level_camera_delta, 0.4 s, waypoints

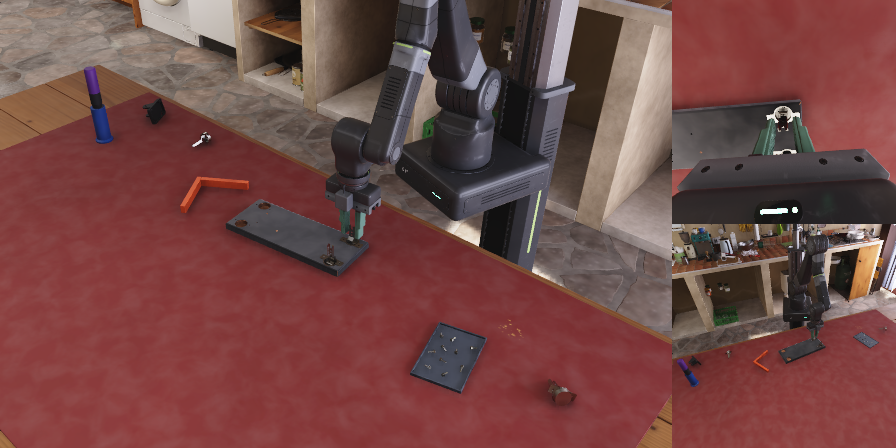R 34 919 1252, 0 100 0, 83 0 -56, 24. Base. Camera 971, 0 59 81, 100 0 0

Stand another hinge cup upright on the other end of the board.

R500455500 B500500500
